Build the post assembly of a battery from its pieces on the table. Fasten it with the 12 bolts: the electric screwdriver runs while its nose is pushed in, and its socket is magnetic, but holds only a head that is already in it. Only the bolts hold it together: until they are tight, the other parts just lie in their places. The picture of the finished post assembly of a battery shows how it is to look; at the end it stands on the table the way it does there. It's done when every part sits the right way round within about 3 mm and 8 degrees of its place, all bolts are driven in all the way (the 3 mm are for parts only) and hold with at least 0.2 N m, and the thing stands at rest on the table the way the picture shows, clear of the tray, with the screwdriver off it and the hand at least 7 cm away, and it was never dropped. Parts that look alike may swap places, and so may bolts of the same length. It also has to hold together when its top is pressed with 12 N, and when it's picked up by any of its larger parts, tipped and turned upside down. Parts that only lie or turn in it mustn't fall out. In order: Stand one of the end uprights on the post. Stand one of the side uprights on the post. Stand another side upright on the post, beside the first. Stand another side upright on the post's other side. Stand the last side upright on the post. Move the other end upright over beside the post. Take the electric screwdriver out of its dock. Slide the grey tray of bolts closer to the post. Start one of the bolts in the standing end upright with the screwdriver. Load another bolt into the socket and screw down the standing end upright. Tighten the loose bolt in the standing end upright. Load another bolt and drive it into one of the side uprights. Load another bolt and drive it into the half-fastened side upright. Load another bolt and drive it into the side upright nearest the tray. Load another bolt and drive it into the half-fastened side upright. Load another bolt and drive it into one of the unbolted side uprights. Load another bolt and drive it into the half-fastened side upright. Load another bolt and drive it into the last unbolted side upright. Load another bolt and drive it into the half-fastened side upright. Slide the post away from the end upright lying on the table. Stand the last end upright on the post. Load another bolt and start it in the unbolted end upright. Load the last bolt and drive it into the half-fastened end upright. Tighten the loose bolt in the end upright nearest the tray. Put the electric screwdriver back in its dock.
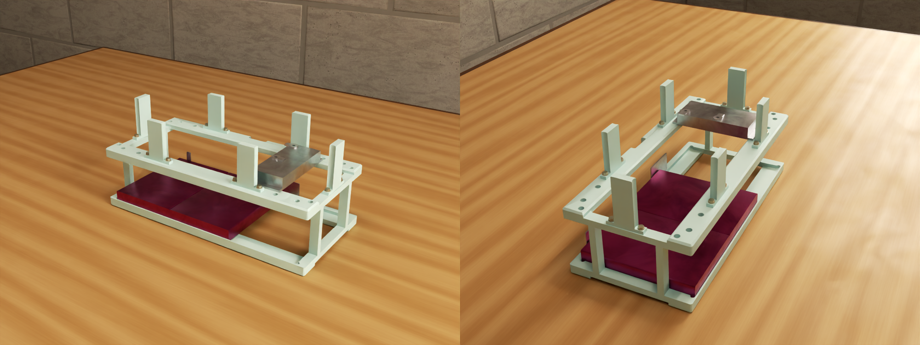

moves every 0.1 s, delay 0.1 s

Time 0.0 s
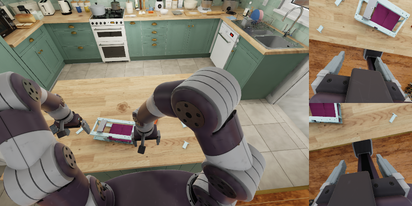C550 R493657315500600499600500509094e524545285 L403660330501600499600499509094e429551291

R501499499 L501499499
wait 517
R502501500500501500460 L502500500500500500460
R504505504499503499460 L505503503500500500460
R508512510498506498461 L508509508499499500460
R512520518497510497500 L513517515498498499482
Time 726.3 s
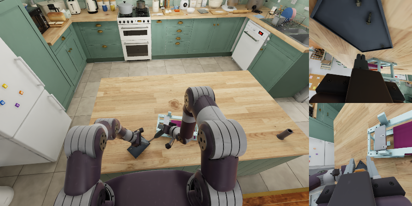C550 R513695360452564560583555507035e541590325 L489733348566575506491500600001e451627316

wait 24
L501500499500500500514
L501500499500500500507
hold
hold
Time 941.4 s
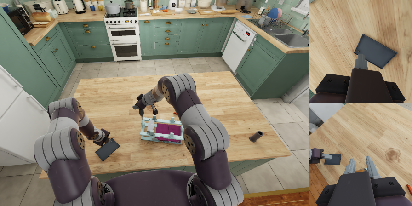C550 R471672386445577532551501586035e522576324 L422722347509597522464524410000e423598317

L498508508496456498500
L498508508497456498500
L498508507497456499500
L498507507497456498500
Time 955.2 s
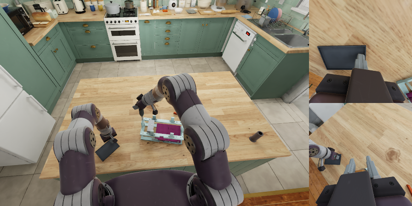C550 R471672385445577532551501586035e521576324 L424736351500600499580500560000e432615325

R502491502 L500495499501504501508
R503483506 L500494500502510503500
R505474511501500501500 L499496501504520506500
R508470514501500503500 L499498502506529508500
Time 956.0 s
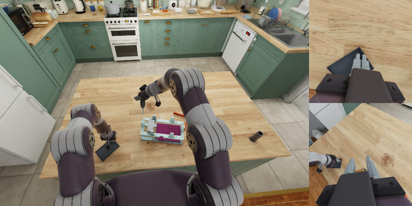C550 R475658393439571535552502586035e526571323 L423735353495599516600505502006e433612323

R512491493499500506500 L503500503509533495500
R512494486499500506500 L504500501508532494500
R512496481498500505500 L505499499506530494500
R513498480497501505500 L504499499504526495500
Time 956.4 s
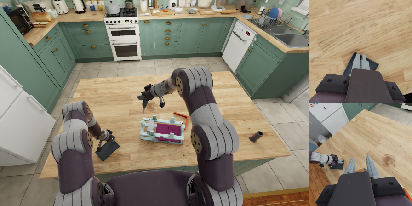C550 R480655390433565535552507585035e531568322 L424736354513596526589501454006e424612325

R513499480497501506500 L502499499503518497500
R513498480497502506500 L501500499502510499500
R513498479497502506500 L501499499501504500500
R512498479497503506500 L501499499
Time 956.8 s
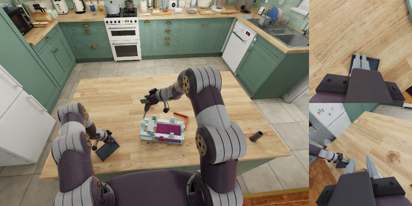C550 R485654382429561534553516583035e535566319 L425736355522594526576500435006e419614325

R512498479497504506500
R512499479497504506500
R511501479497503506500
R509504478497504506500
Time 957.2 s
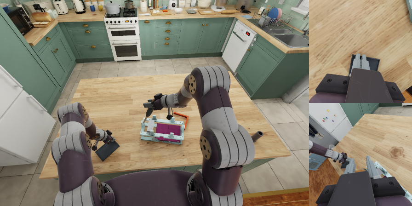C550 R490654374425556537556524579035e539563317 L425736355522594526576500435006e419614325

R509506477496505506500
R508507476496505506500
R508507476496505506500
R508508475496506506500
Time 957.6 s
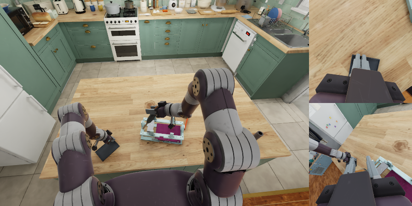C550 R494657364423551540560533573035e541564315 L424736355522594526576500435006e419614325

R509509474495508506500
R509510473495509506500
R509510473495508505500
R509509476495507504500
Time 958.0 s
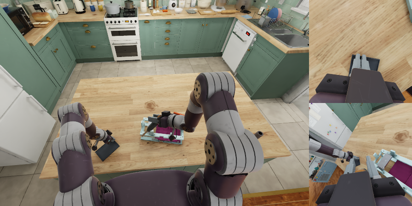C550 R497662353424547546565543563035e543567315 L424736355522594526576500435006e419614325

R507506482496505503500
R504503489498503502500
hold
R500500498
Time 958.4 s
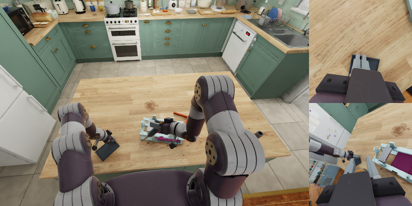C550 R500665347426546549567548556035e544569315 L424736355522594526576500435006e419614325

hold
hold
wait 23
L502499499503503498500
L502500498505504495500
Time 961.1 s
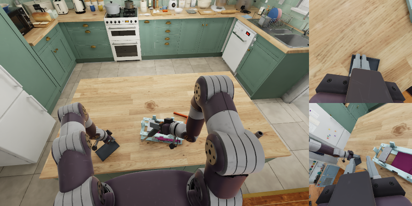C550 R500665347426546549567548556035e544570315 L424736355522594526576500435006e419614325

L502501498505503496500
L501503498503502497500
L501503498
L501502499
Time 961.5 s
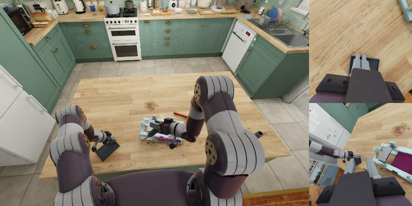C550 R500665347426546549567548556035e544570315 L425737355529591530572500431006e416617323

L501502499
L501501499
L501500499
L501500499
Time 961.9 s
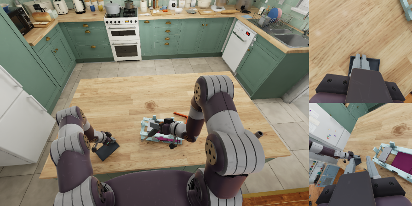C550 R500665347426546549567548556035e544570315 L425738355529591530572500431006e416618323

L500501499
hold
L501499499
hold
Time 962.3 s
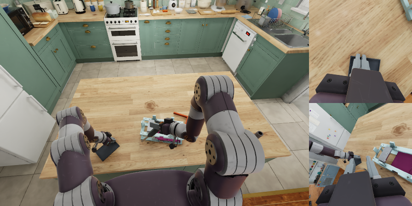C550 R500665347426546549567548556035e544570315 L425739355529591530572500431006e416618323

hold
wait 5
L500499499500501500494
hold
hold
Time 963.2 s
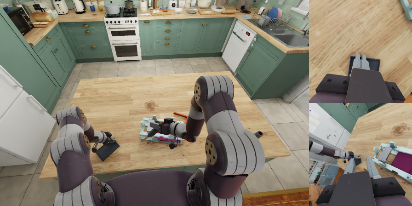C550 R500665347426546549567548556035e544570315 L425739355529591530572500430002e416618323

hold
hold
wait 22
R500500499 L501498499
R498504498 L501493499500499500500
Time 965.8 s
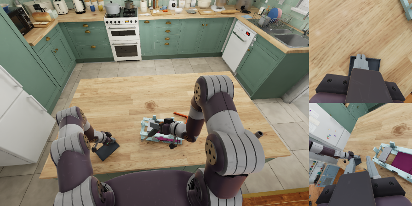C550 R500665347426546549567548556035e544570315 L425739355530591530572500430002e416618323

R494509498499500501500 L502488498499496499500
R488517498498500501500 L508486495494487496500
R482525497498500501500 L514488492489477492500
R479529497 L517493490486470489500
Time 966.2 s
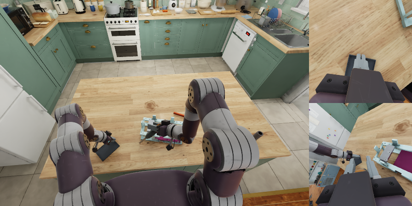C550 R494673347425546548567550556035e538578320 L428734353529591528584490446002e417613324

R478531497500500499500 L519497488484466488500
R480530496501500499500 L520499487483464488500
R483526496501500499500 L520499487483463489500
R489518497 L520499487482463490500
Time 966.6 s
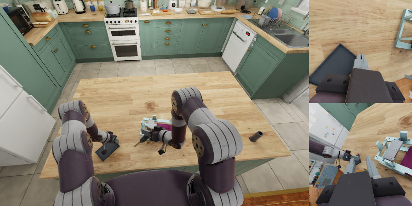C550 R486685346426546549567549556035e530588322 L435733349531592522595469494002e421611326

R494510497 L520499487482464491500
R498504498 L520499486482464492500
L520499487482463493500
L520499487482463493500
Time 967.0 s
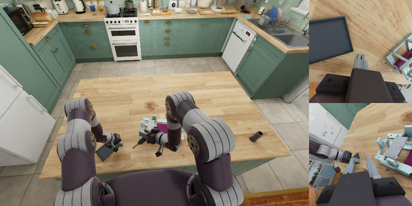C550 R483689346426546549567548556035e525594322 L444733344532593515577464553002e426610328

L521499487482463494500
L521498487482463495500
L520498487482463496500
L519499487483466497500
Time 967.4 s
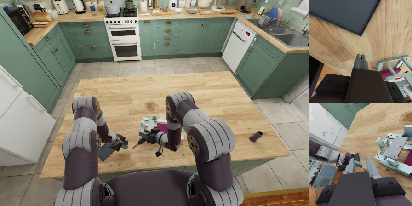C550 R483689346426546549567548556035e525594322 L452733339533594509533480592002e433609330

L516500489485470498500
L511499492490478499500
L507499495494487500500
L504499497497494500500
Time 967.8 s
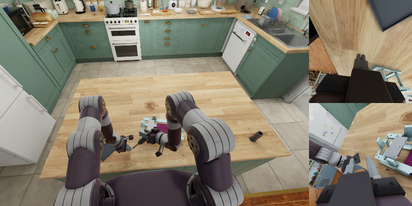C550 R483689346426546549567548556035e525594322 L458733335533594504494498600002e438609332

hold
hold
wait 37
R500499499
R498501499
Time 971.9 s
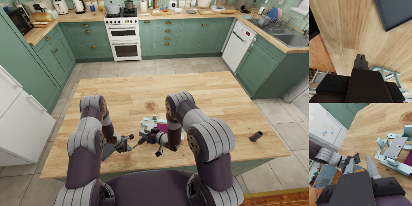C550 R483689346426546549567548556035e525594322 L459733335533594503491500600002e440609332

R496503499
R496503498
R497502498 L500498499
R498501498
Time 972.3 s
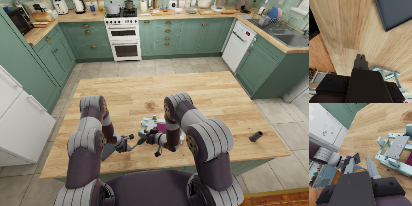C550 R481691346426546549567548556035e523596322 L459733335533594503491500600002e440609332

R499501499
hold
R500500499
hold
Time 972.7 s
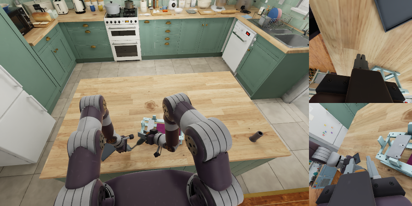C550 R481692346426546549567548556035e522597322 L459733335533595503491500600002e440609332

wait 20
R500498499
hold
R499498500
hold
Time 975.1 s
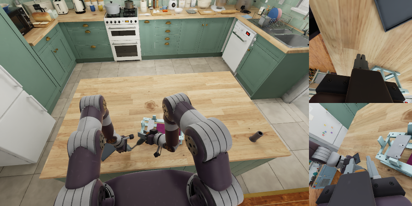C550 R481692346426546549567548556035e522596322 L459732335533594503491500600002e440609332

hold
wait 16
R500499499
R499501499
R498502499
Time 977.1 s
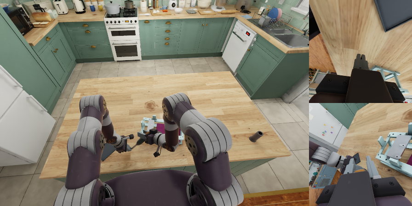C550 R480692346426547549567548556035e522596322 L459733335533594503491500600002e439609332

R498502499
R498502498
R498502498
R498502499
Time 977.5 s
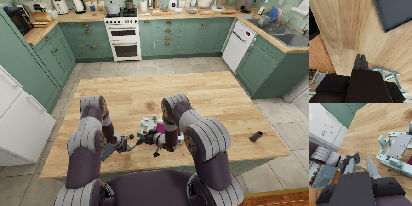C550 R480693346426547549567548556035e521597322 L458733335532595503491500600002e440609332

hold
R500499499
R501497499
R502497499
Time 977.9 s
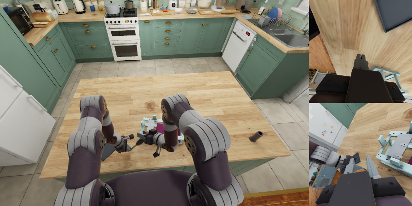C550 R480693346426547549567548556035e521598322 L459733335532595503491500600002e440609332

R502497499
hold
hold
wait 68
L501500498500500500514
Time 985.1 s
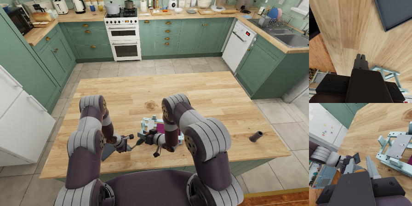C550 R480692346426546549567548556035e521597322 L459732335533594503491500600002e439609332

L501500498500500500506
hold
hold
hold
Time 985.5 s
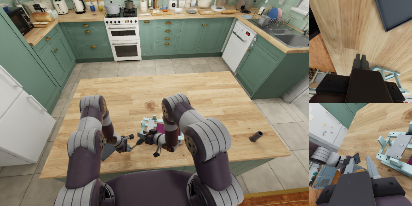C550 R480692346426546549567548556035e521597322 L459733335533594503491500600006e440609332

hold
R501497499
R504493499
R507488499501499500500
R508481496502495499500
R508475492504491498500 L501499499500501500500
